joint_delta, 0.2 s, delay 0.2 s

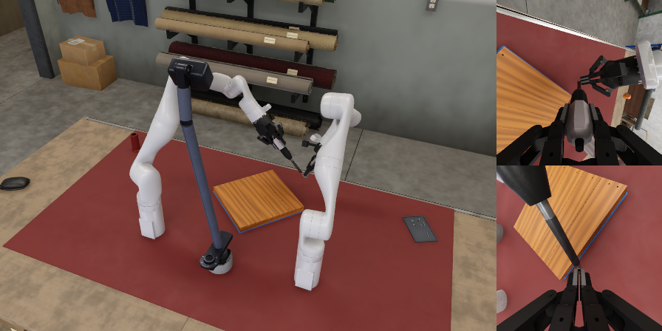R joints 7 47 10 77 -30 81 94, 525 -191 893, -34 39 -85, 92 -6 -39, 2. L joints 29 32 13 90 -57 59 10, 520 -50 1013, 0 -67 -74, 5 -74 67, 29. Camera -997 -499 2074, 74 29 -60, 37 -93 1

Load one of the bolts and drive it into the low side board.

R506497501499502501491498 L499500500500499501501486
